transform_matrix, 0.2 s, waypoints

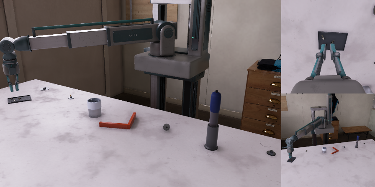R 655 -541 70, -4 -10 -99, -91 41 0, 13. Base. Camera 1390 753 515, -78 -53 -34, -56 83 0
matrix: -0.407 -0.912 -0.040 0.655 -0.907 0.409 -0.096 -0.541 0.104 -0.003 -0.995 0.070; gripper: 0.013
base: 0.000 0.000 0.000

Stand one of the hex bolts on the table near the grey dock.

matrix: -0.106 -0.994 -0.010 0.667 -0.986 0.106 -0.126 -0.550 0.126 -0.004 -0.992 0.050
